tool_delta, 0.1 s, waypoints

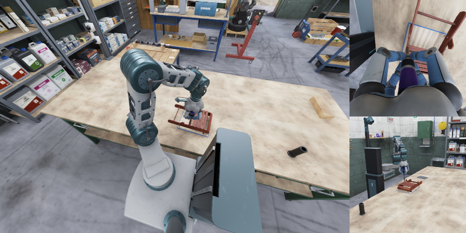R 107 600 443, -2 100 1, 76 1 65, 21, tips 0 -20 156, 21 0 156, 0 20 156, -20 0 155. Base. Head -75 54. Camera 779, 0 81 59, 100 0 0

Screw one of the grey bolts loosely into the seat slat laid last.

R497500500500500500486t501525486i459490468m504470481r535490475 B500500500 E502499
